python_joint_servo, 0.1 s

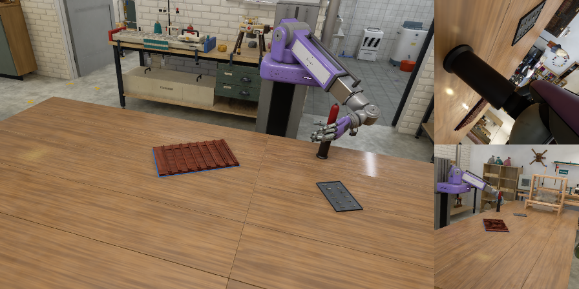R joints -46 67 73 -72 -97 24, 494 167 111, -9 -98 -17, 99 -6 -16, 93, tips 15 -10 122, 21 104 119, 4 105 123, -13 106 120, -28 101 99. Torso joints 655. Base. Camera 1623 38 663, -83 -20 -52, -27 96 5
arm.servo_j([-0.802, 1.169, 0.073, -1.262, -1.688, 0.419])
arm.gripper.move(0.093)
arm.move_thumb(0.015, -0.010, 0.122)
arm.move_index(0.021, 0.104, 0.119)
arm.move_middle(0.004, 0.105, 0.123)
arm.move_ring(-0.013, 0.106, 0.120)
arm.move_little(-0.028, 0.101, 0.099)
torso.move(0.655)
base.move(0.000, 0.000, 0.000)

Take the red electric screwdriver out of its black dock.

arm.servo_j([-0.796, 1.164, 0.069, -1.264, -1.681, 0.422])
arm.move_index(0.021, 0.103, 0.119)
arm.move_middle(0.004, 0.104, 0.123)
